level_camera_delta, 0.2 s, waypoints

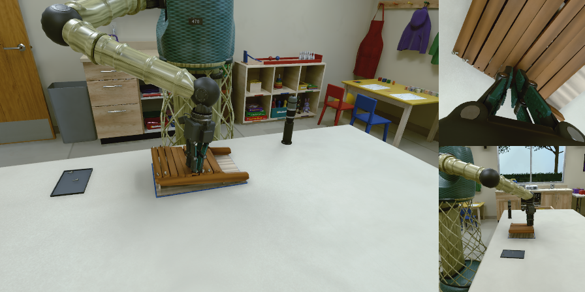R -72 432 738, -15 99 -6, 80 15 57, 10. Base. Camera 517, 1 45 89, 100 -2 0

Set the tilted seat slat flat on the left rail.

R500502500 B500500500
